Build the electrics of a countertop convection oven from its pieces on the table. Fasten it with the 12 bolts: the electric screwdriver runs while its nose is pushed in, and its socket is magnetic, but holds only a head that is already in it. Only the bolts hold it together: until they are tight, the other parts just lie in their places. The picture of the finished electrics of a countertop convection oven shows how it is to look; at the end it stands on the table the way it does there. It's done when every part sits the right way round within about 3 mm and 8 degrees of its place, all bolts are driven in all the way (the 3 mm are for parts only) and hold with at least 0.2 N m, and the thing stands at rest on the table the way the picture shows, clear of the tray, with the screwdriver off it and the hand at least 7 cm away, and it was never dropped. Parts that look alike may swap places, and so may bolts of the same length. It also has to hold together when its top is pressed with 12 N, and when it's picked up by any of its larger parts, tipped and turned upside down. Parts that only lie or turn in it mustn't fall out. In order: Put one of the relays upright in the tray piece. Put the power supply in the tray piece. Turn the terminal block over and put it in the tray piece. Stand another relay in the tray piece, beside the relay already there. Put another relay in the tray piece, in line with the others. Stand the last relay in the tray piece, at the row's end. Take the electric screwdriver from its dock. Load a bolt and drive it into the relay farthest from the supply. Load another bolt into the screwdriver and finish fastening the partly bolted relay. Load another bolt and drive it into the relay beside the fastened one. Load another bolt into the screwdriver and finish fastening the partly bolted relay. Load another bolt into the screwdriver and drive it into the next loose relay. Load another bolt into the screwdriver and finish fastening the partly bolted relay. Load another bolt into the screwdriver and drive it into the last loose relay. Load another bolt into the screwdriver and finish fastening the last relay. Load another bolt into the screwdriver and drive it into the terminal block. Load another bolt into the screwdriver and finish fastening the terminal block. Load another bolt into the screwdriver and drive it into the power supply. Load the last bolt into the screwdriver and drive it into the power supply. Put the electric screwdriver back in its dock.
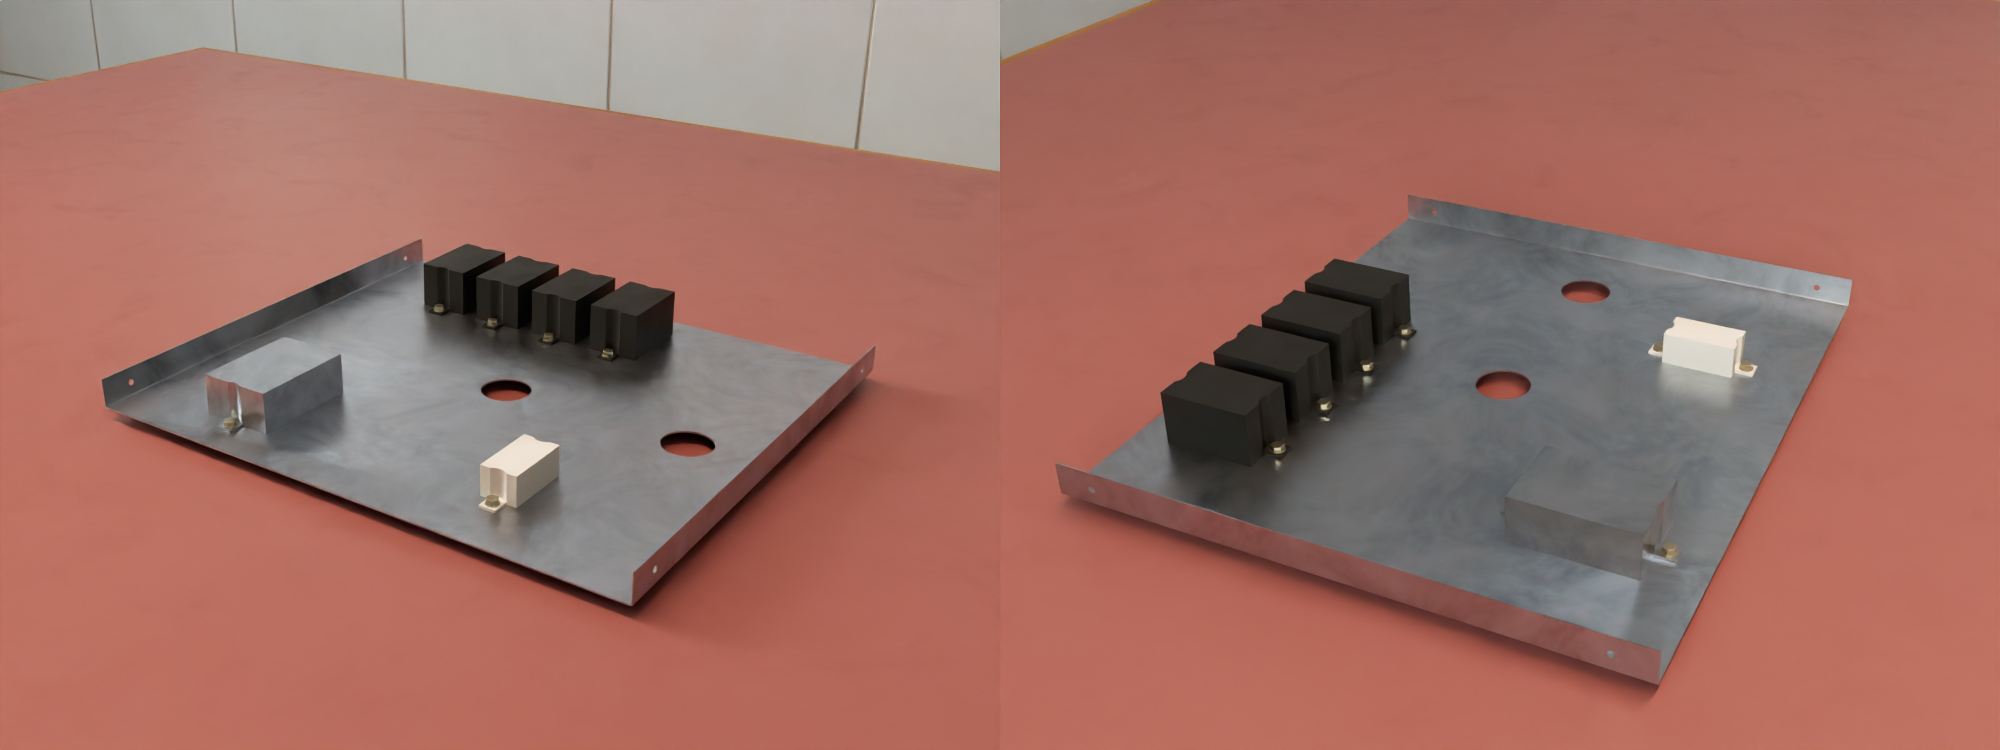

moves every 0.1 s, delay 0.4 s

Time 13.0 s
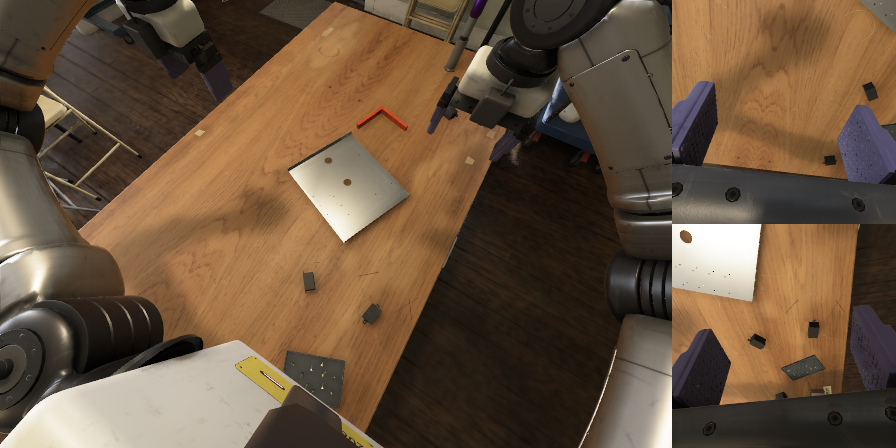C568 R553571316499600499586500449094e594559255 L442568344500600500586500449094e375557313 E531569

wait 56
R500498500 L500498500
R500494500 L500494500e500494500
R500487500 L500488500e500487500
R500481500e500480500 L500481500e499480500
R500476500e500476500 L500476500e500475500
R500472500e500471500 L500471500e500470500
R500468500e500467500 L500468500e500467500
R500465500e500465500 L500465500e500465500
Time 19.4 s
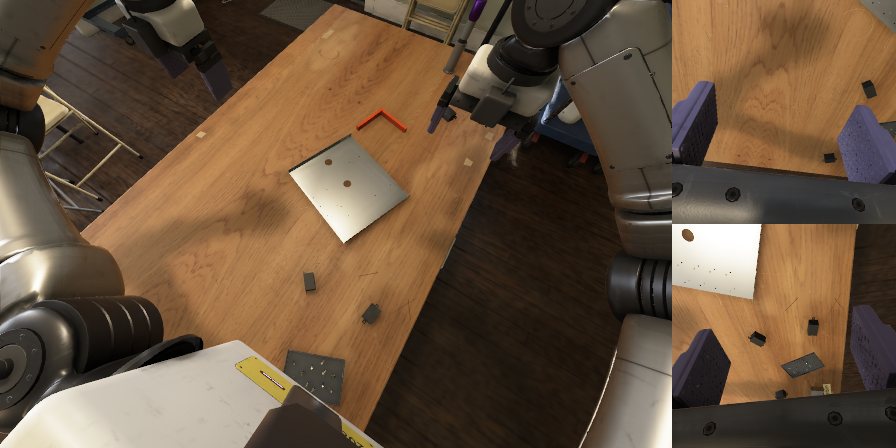C569 R553571315499600499586500448094e594559253 L441568343500600500586500449094e375558312 E531569

R500464500e500464500 L500464501e500464500
R500465500e501465501 L500465500e499464501
R500467500e501467501 L500467500e499466501
R500470500e501470501 L500470500e499470502
R500475500e502475502 L500475500e499474502
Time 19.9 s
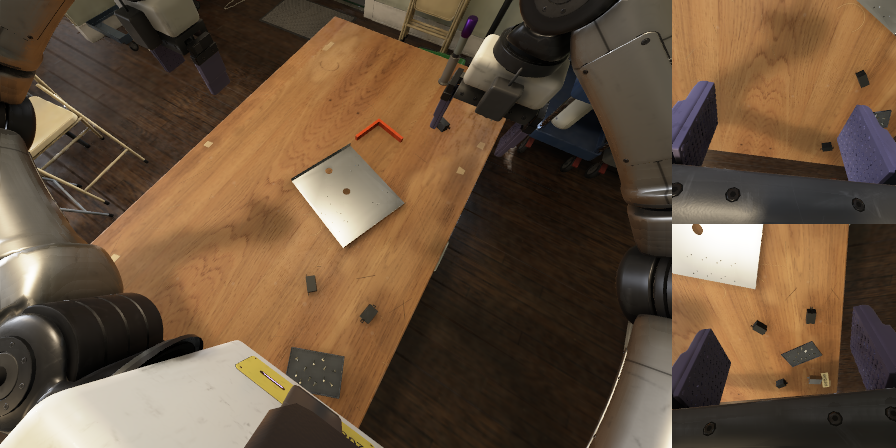C569 R552567314499600499586500448094e592555252 L440564343500600500586500449094e374554311 E531569

R500481500e502481502 L500481500e498480502
R500487500 L500488500
L500494500e499493502
hold
hold
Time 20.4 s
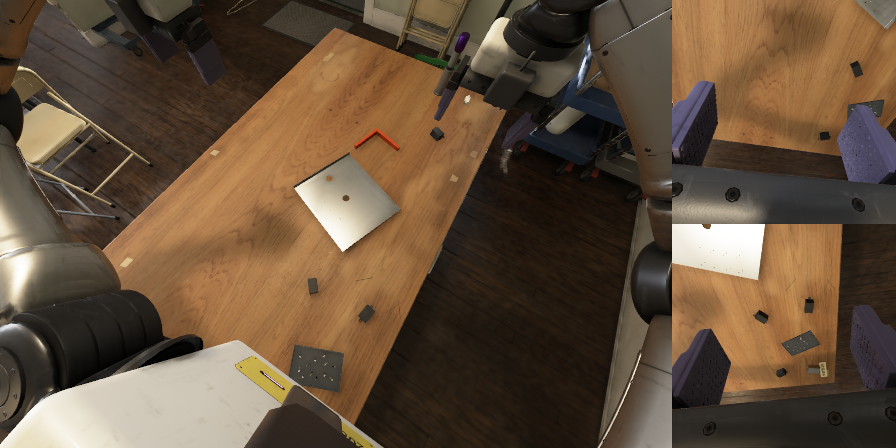C568 R552565315499600499586500449094e592553253 L440562344500600500586500449094e374552312 E531569

hold
hold
hold
hold
E498500
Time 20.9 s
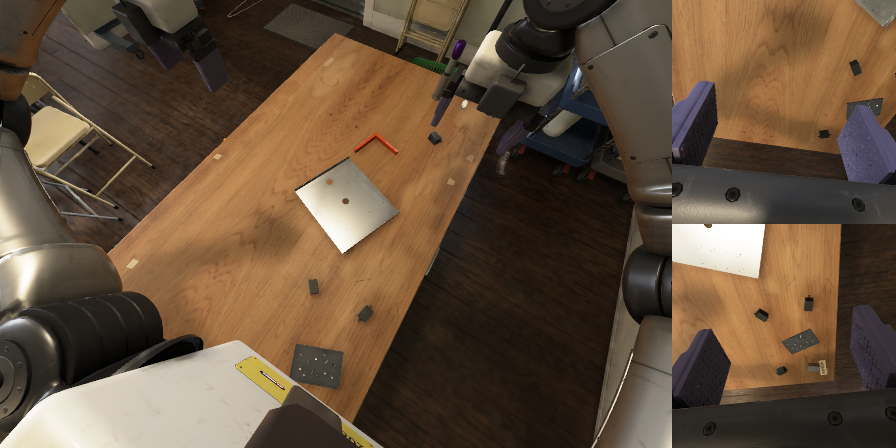C569 R553571313499600499585500448094e594559251 L442568342500600500586500448094e375558310 E531569

E481500
E451500
E419500
E398500
E398500
E421500
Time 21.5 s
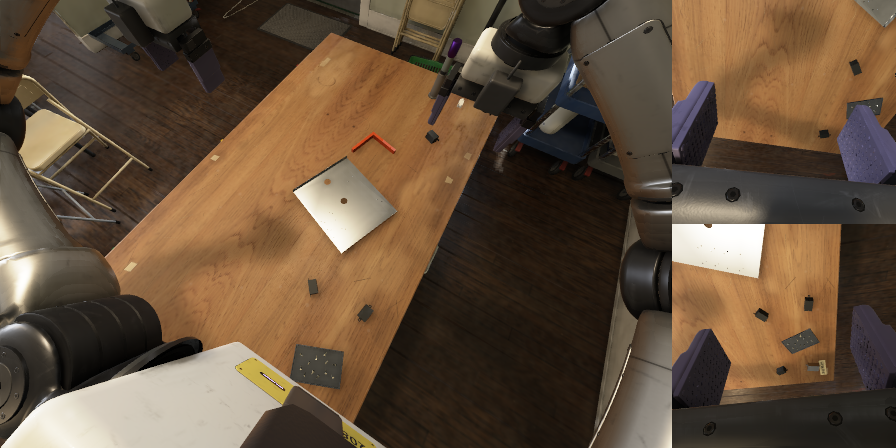C569 R552571314499600499586500449094e593559252 L440568341500600500586500450094e374557309 E525569

hold
hold
hold
hold
hold
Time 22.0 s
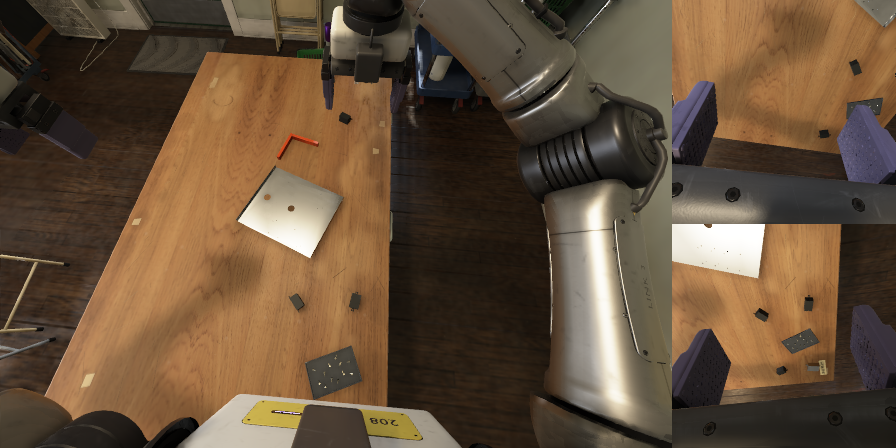C569 R508566327499600499600500492094e572553289 L396562302500600500600500492094e351552244 E502569

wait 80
B499500500
B494500500
B485500500
B476501500
B467501501
B459501501
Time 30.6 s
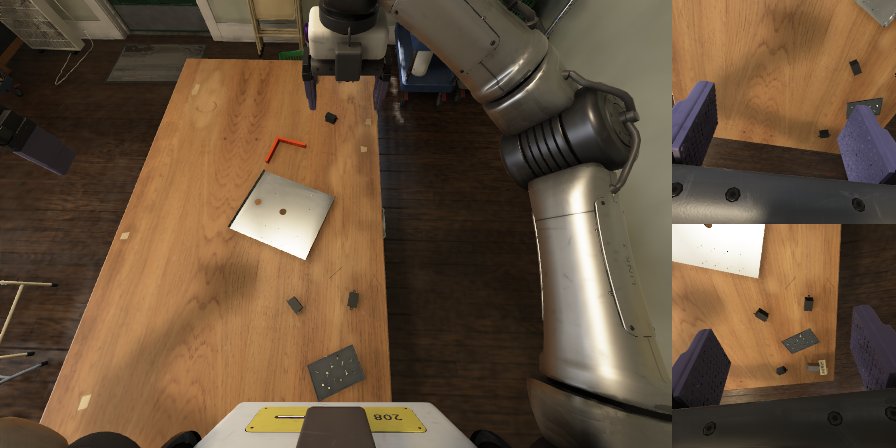C569 R501565327500600499600500499094e568553294 L391562294500600500600500500094e350552233 E500569

B451501501
B445502501
B439502501
B435502501
B431502501
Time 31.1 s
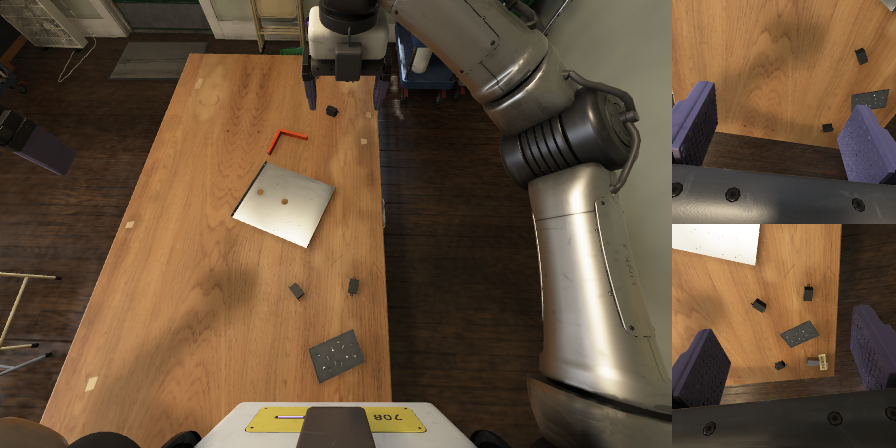C569 R504565324500600499600500500094e570553291 L393562291500600500600500500094e353552229 E500569

B429502501
B427502501
B427502501
B428502501
B430502501
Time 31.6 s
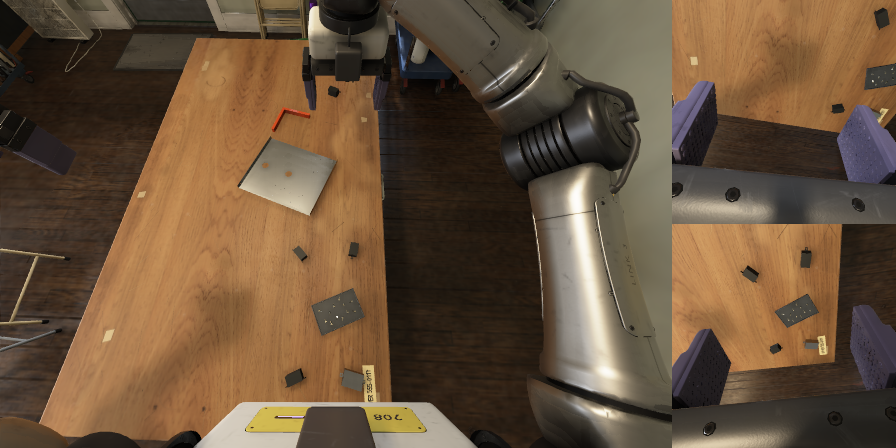C569 R502569322500600499600500501094e569557287 L392566287500600500600500502094e353556222 E500569

B433502501
B437503501
B442502501
B449501500
B456502500
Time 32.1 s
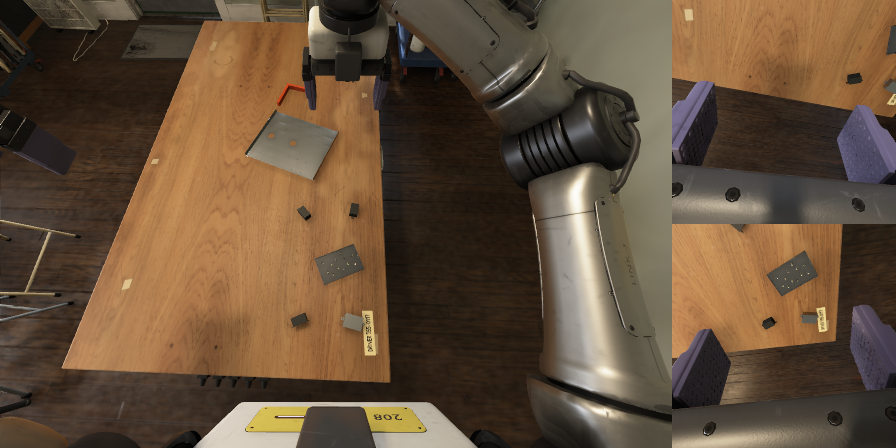C569 R504568325500600499600500501094e571556290 L394565290500600500600500501094e354555225 E500569

B464502500
B472501501
B480500501
B489500500
hold
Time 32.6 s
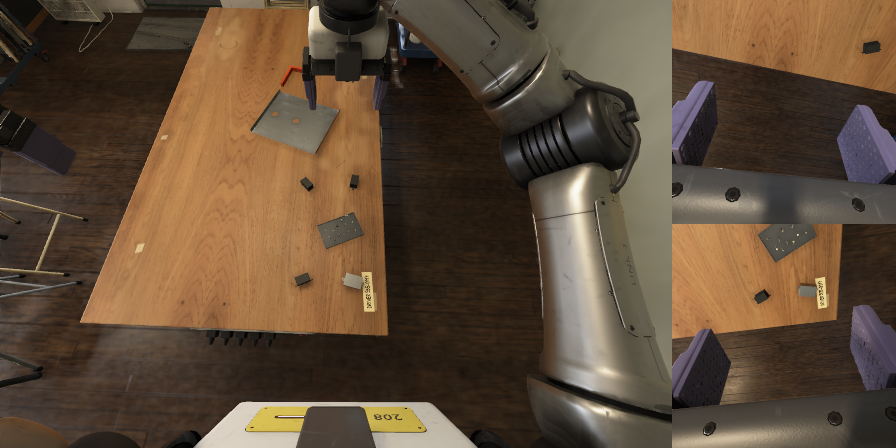C569 R505568326499600499600501501094e572555294 L395564291500600500600500501094e356554230 E500569

hold
hold
hold
hold
hold
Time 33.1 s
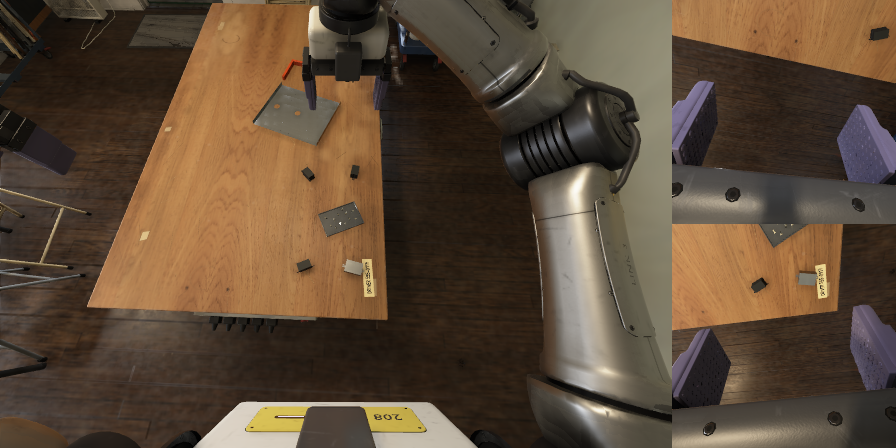C568 R504569333500600499600500500094e571556301 L393565300500600500600500500094e353555239 E500569

hold
hold
hold
hold
hold
hold
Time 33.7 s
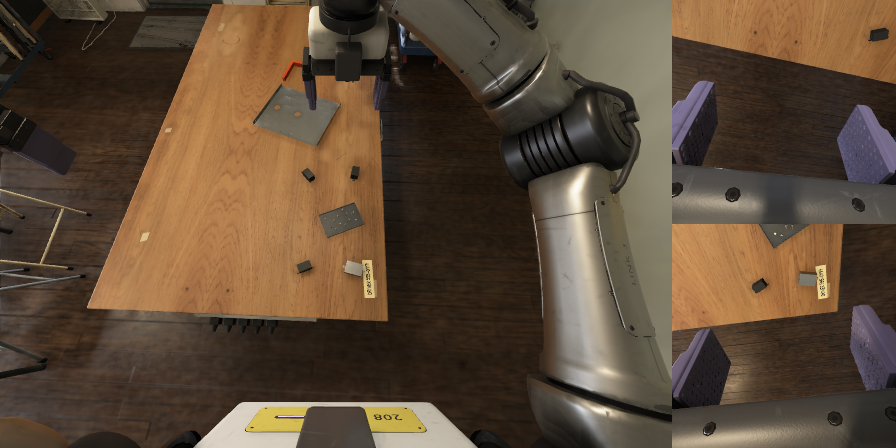C568 R504569333500600499600500500094e571556300 L394566299500600500600500500094e353555238 E500569

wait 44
L501502500500502500500
L504506499500505500500
L510514499500510500500
L517525497500517500500
L522534497500524500500
L526540497500528500500
L528543498500530500500
L530544498500531499500
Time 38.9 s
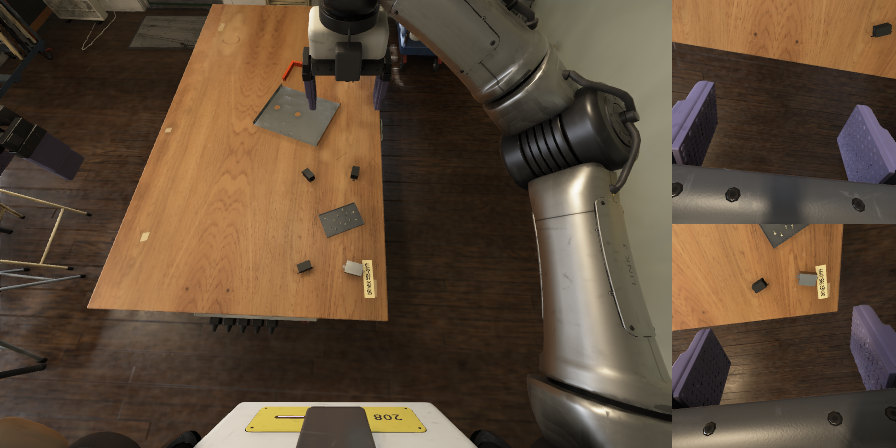C568 R504569333500600499600500500094e571556300 L396570299500600500599500490094e353557238 E500569

L529544498500531499500
L529544498500531500500e505509513
L528544497500531500500
L527542497500531500500
L527541498500531499500
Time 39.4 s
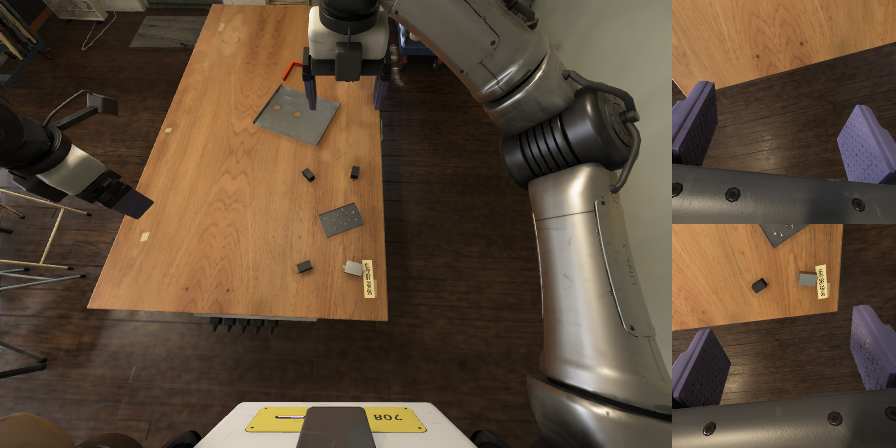C568 R504569333500600499600500500094e571556300 L411591298500600500581500441094e354563242 E500569

L528542500500531499500
L528543499500532500500
L528544497500531500500
L529544494500531500500
L529545493500531500500
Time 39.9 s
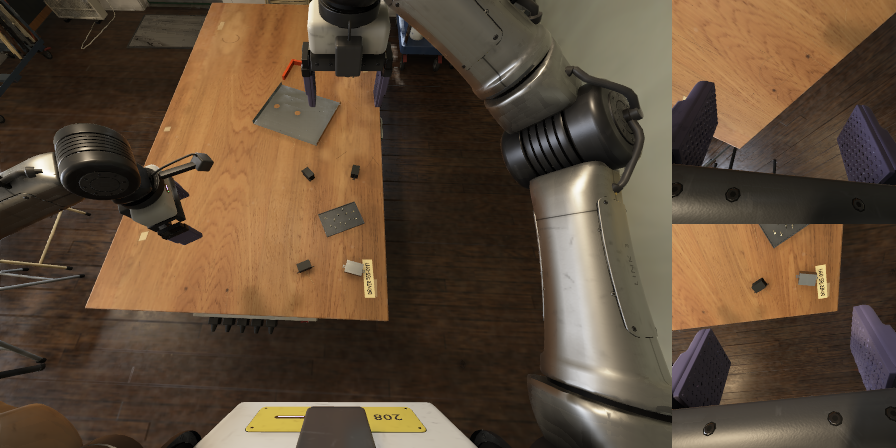C569 R502566330500600499600500501094e569554298 L424611293500600500538500407094e358566248 E500569

L528545494501531499500e519520521
L527545496501531499500
L526544497500531500500
L527544497500531500500
L528542497500531500500
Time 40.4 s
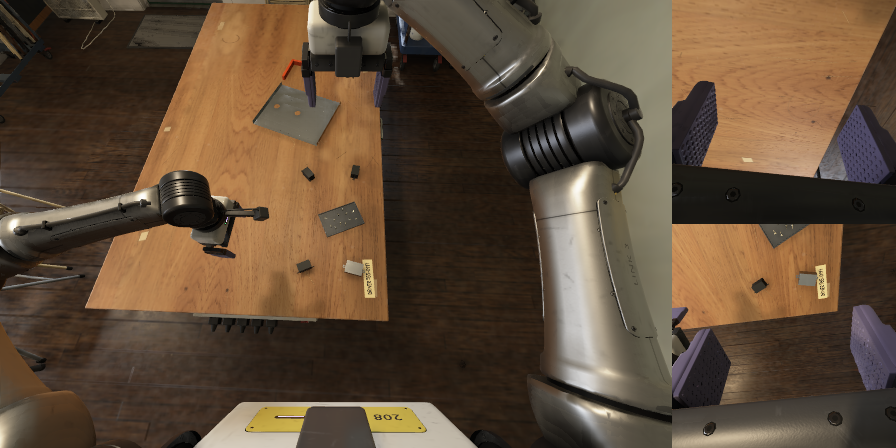C569 R502566330500600499600500501094e569554298 L439634291499600500481499402094e366577260 E500569

L528542496500531500500
L528542496500530500500
L529541497501527499500e531519517
L529537498501523499500
L526530498500517500500
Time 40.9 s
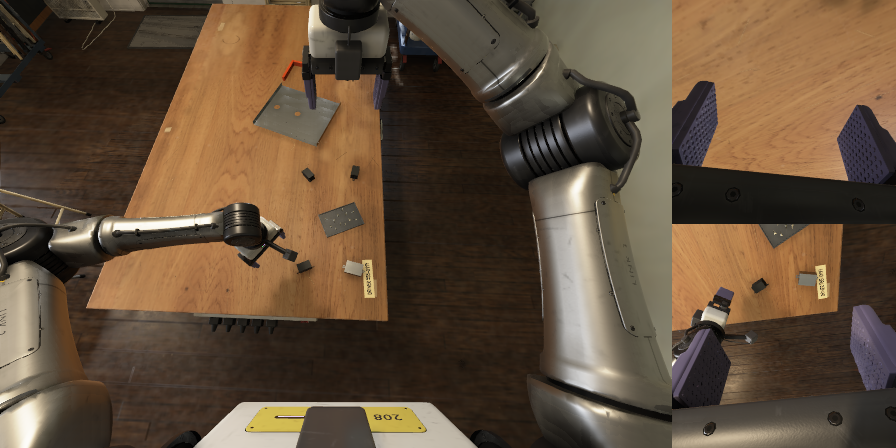C568 R504568333500600499600500500094e571556300 L454660293499600500430499428094e380592274 E500569

L521521498500510500500
L515512499
L508505501
L503501501500500500500
hold
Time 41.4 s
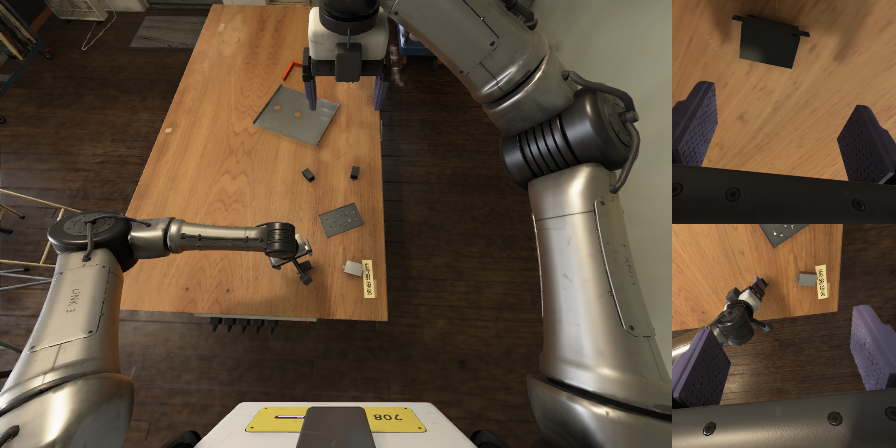C568 R504569333500600499600500500094e571557300 L469679291500600500407499462094e395602281 E500569

hold
hold
hold
hold
hold
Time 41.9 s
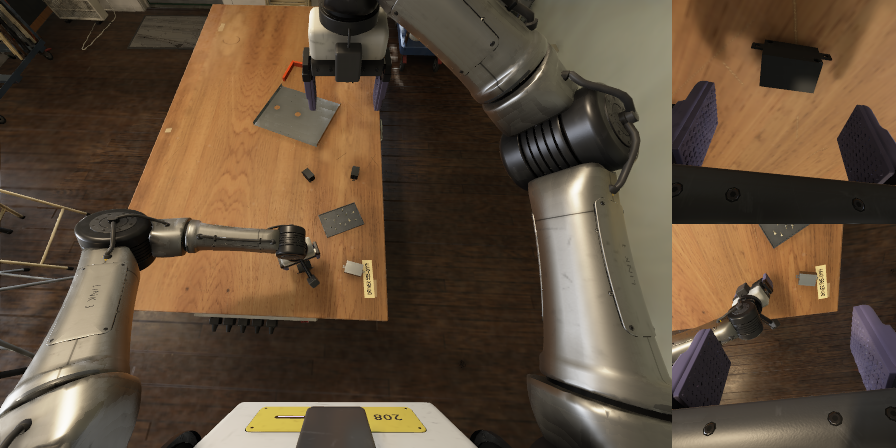C568 R504569333500600499600500500094e571557300 L472681291500600500407500464094e397603282 E500569

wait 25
L500500500500500500478
L500501500497500499500
L500503501494500497500
L499505501488499495500
L499507500482499493500
L499509499478499491500
L500511499478499491500
L501511498482499493500
L502511496487500495500
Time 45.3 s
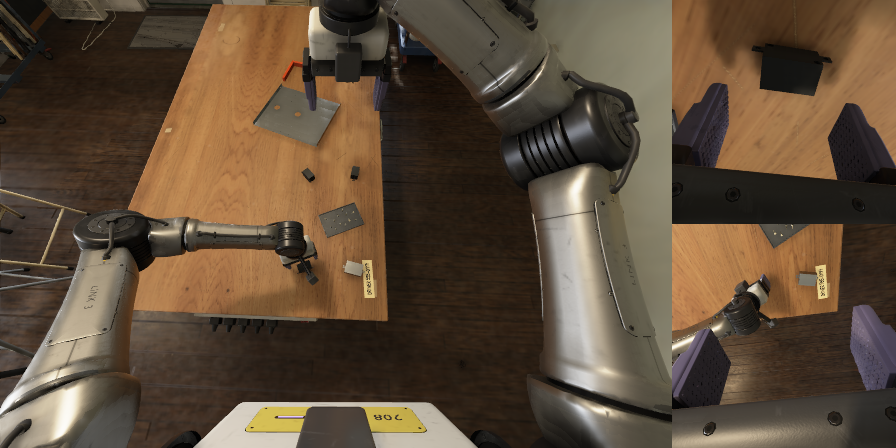C568 R504569333500600499600500500094e571557300 L472683291506598484407500463072e397604281 E500569

L502511494493500497500
L502512493
L502509495
L501506498500500500460
L501503500500500500460
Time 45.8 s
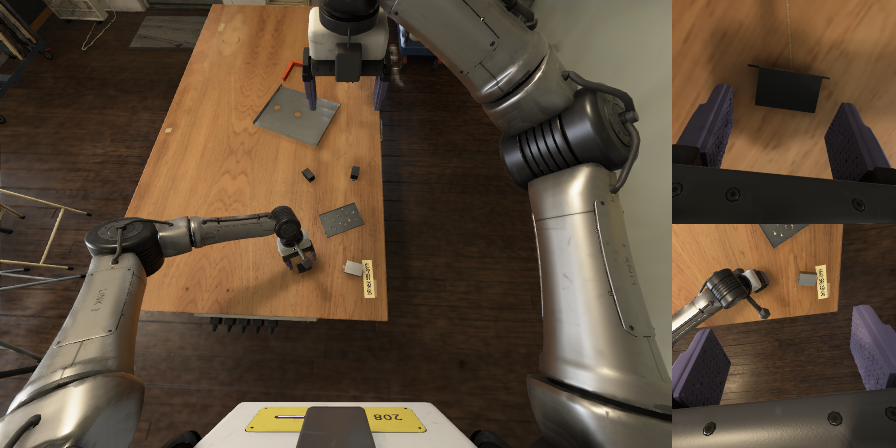C568 R504569333500600499600500500094e571557300 L472688290517589457407500462072e399610279 E500569

L500501500500500500460
L500500500500500500460
L500500500500500500460
L500500500500500500460
L500500500500500500490
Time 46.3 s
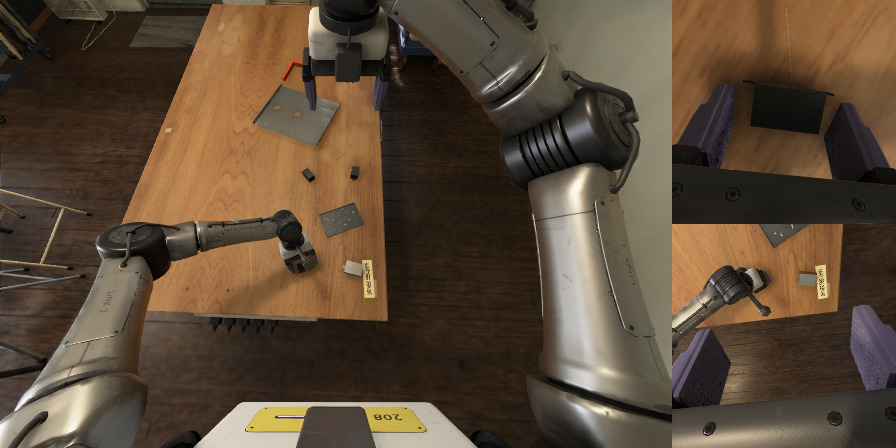C568 R504569333500600499600500500094e571557301 L473692289518588456407500462062e400611279 E500569

L500500500500500500490
L500500500500500500490
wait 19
L500498500
L500495501
L499492501503500501500
L499489501507500503500
L499490500513500506500
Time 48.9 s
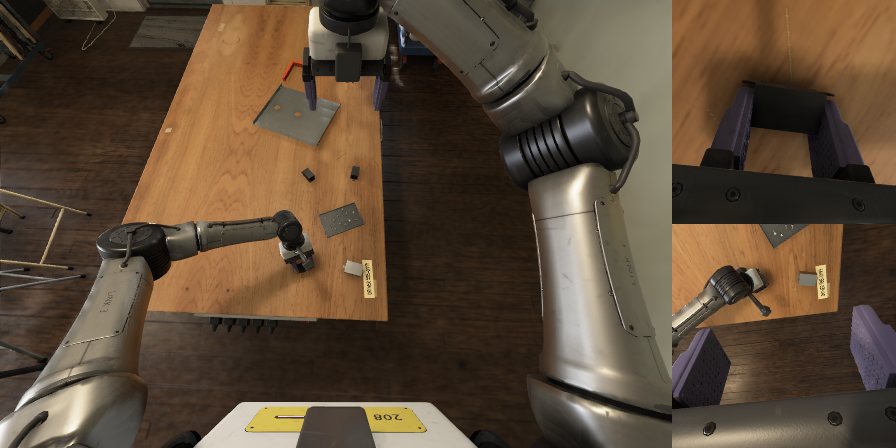C568 R504569333500600499600500500094e571557300 L473692289518588456407500462044e400611279 E500569

L500492500520500509500
L501495499526500511500
L501497499529500511500
L501498500530500512500
L500499500531500513500
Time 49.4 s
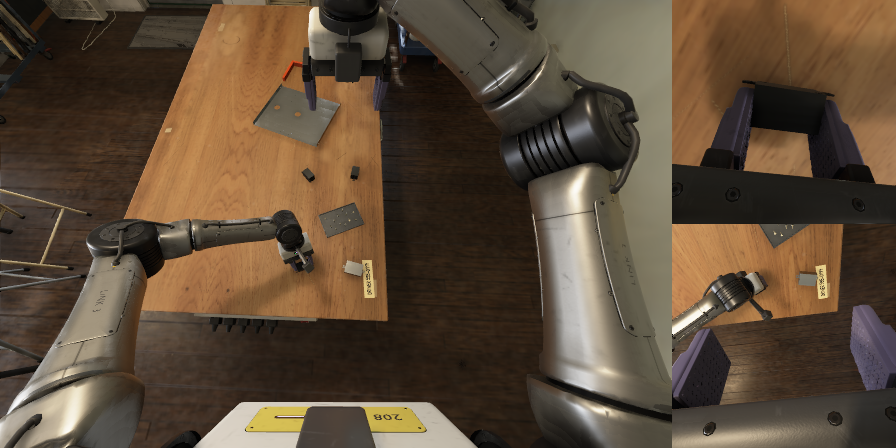C568 R504569333500600499600500500094e571557300 L472687289510596473407499462044e397607280 E500569

L500499500531500513500
L500499500532500512500
L500498500532500513500e529517504
L500498499532500513500
L501498499530500513500
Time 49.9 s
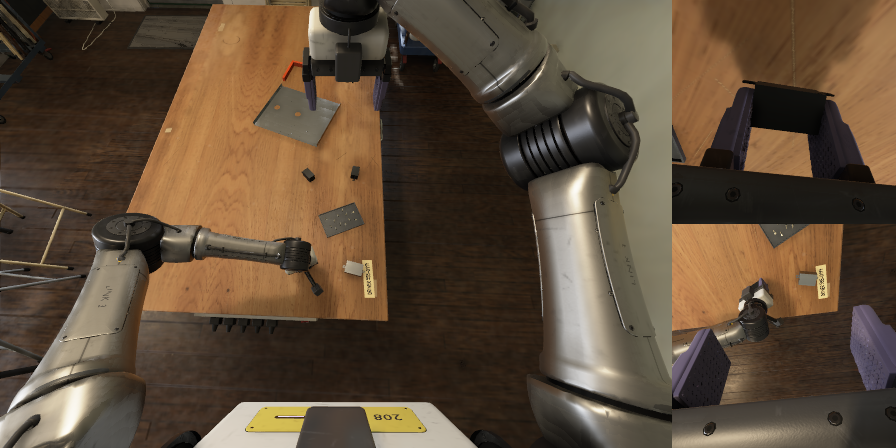C568 R504569333500600499600500500094e571557301 L473686289489596526408499462044e403609282 E500569

L501500498528500512500
L501502498524500510500
L501505498518500507500
L501507499511500505500e510516490
L500510499
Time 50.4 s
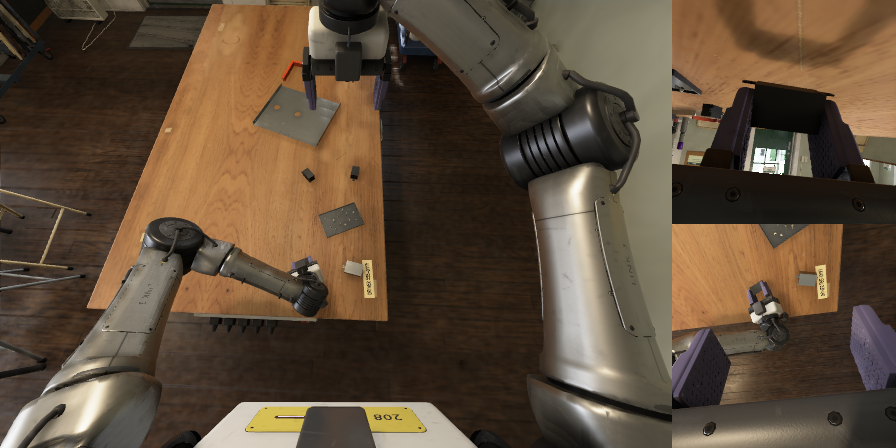C568 R504569333500600499600500500094e571556300 L473685288472568568408500462044e418619282 E500569

L499509500e497511490
L500506500
L500503500e496506494
L500501500
hold
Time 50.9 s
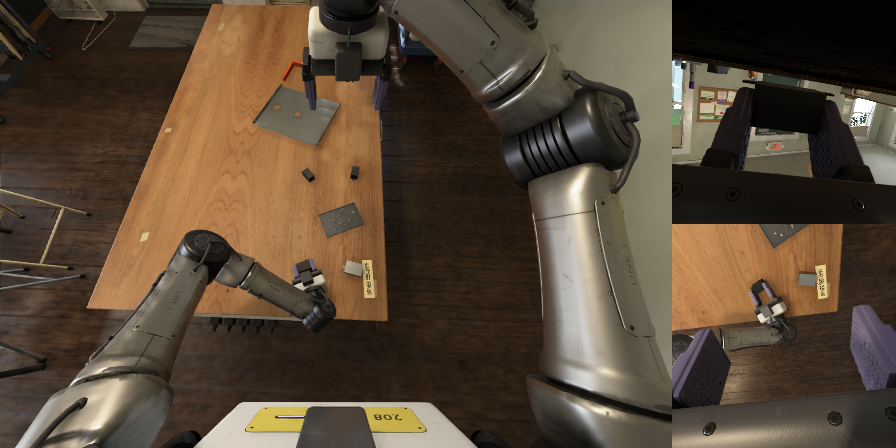C568 R504569333500600499600500500094e571556300 L473689288467547582407500462044e423626278 E500569

hold
hold
hold
hold
hold
hold
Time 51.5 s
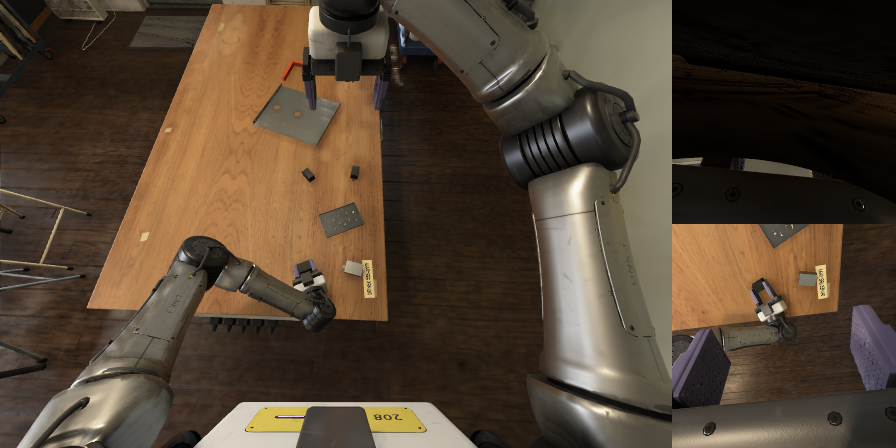C568 R504569333500600499600500500094e571556300 L473689288467547582407500462044e422627277 E500569

L499501500500500500517
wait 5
L501499501499500499500
L501499501496500498500
L500500501490500496500
L499501501484500494500
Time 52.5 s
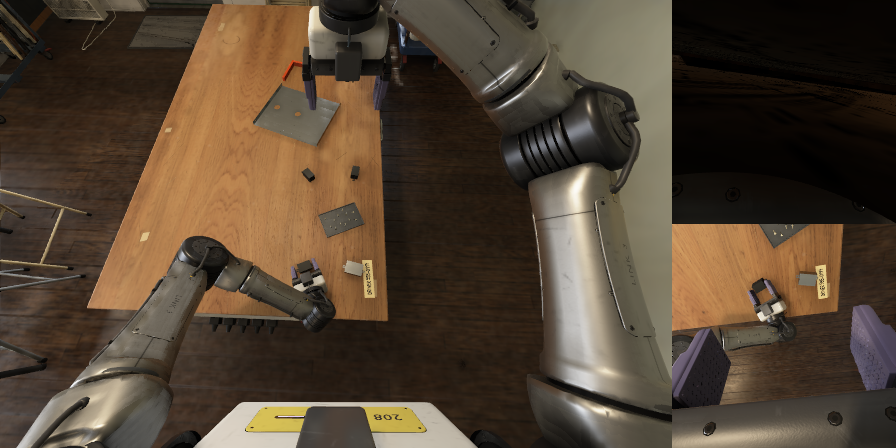C568 R504569333500600499600500500094e571556300 L473690288467548582407500462061e422628277 E500569

L499501502478500491500
L499502501473500489500
L500502500471500488500
L500502499471500488500
L501502499471500488500
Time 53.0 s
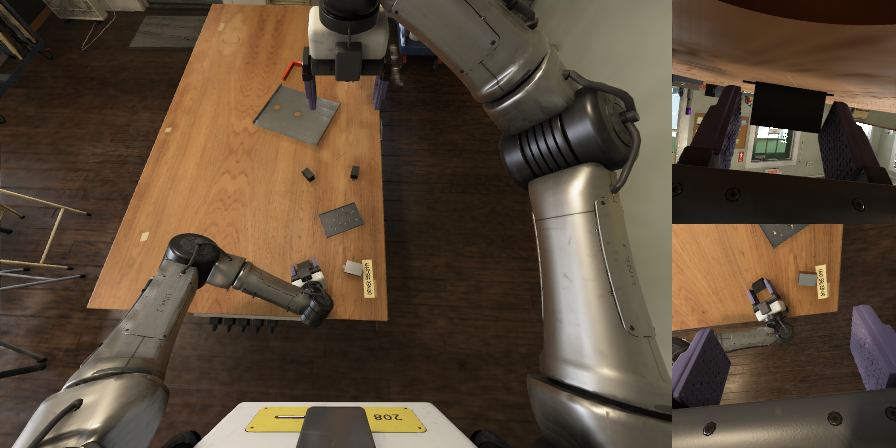C568 R504569333500600499600500500094e571556301 L473690288472567569407500462061e415624278 E500569

L501503499471500488500
L501503498474500489500
L500504498478500491500
L500504498484500494500
L501503499491500496500
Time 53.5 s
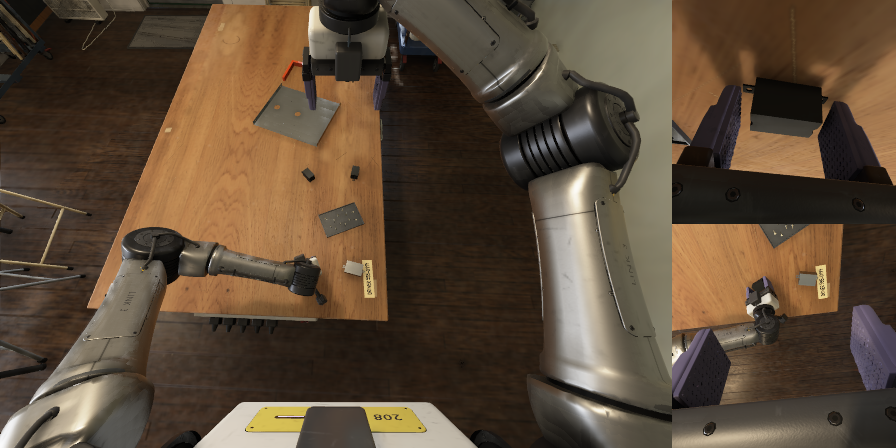C568 R504569333500600499600500500094e571556300 L473691288491597521408500462061e403615278 E500569

L501502500496500498460
L500502500498500499460
L500501500499500500460
L500500500
hold
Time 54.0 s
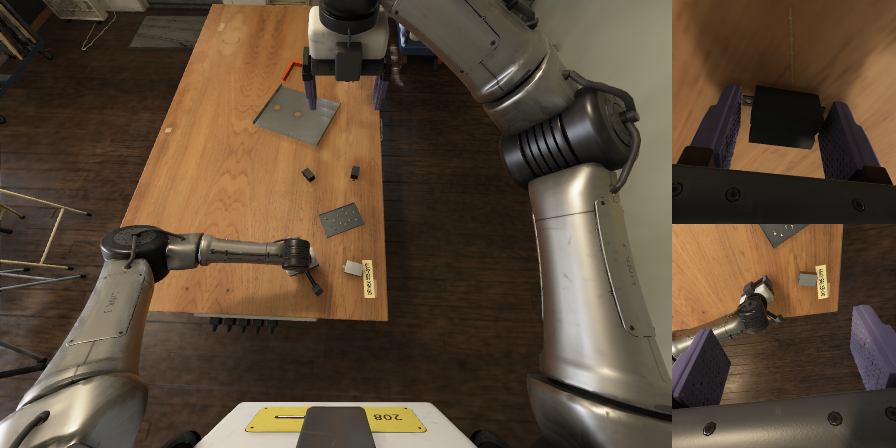C568 R504569333500600499600500500094e571556300 L474693287500600501408500462061e400613278 E500569

L500500500500500500460
L500500500500500500460
L500500500500500500490
L500500500500500500490
L500500500500500500490
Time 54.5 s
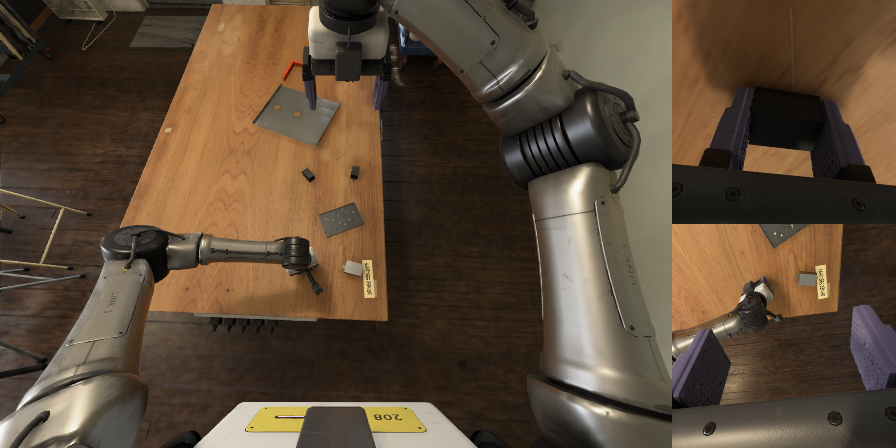C568 R504569333500600499600500500094e571556300 L474693287500600500408500462044e400613278 E500569

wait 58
R500503499 L500499500
R501509497e506501499 L500497500
R502518492500501500500e513500498 L500495500e500495503
R503526487500502500500e519499497 L500493500
R503535483500503500500e522497496 L500489500
R503544482500503500500e521504496 L498487499
R502548482500503500500 L496484499
R502549482499503500500 L493482499
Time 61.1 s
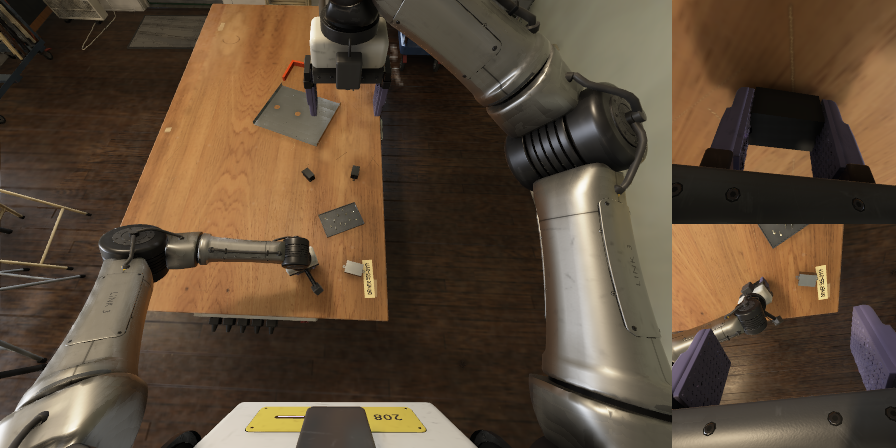C568 R504573330500600499600500499094e575556300 L474691287500600500408500462044e399611279 E500569

R502548480499503501500 L490480501
R504546478500503501500e513524497 L488480501
R505546478500503500500 L487481501e485487498
R505547480500504500500 L486483500
R503547481500504500500 L488485501
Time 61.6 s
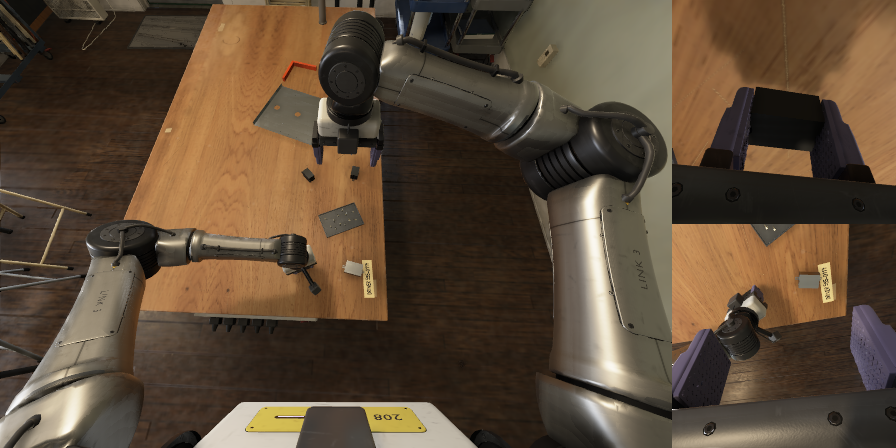C568 R506600320500600499600500493094e584566298 L471683287500600500408500462044e395607279 E500569

R503549480500503500500 L490491500
R503545479500503500500 L494492500
R504545479500503500500e506535492 L495494500
R505545479500503500500 L497496501
R508546479499503500500
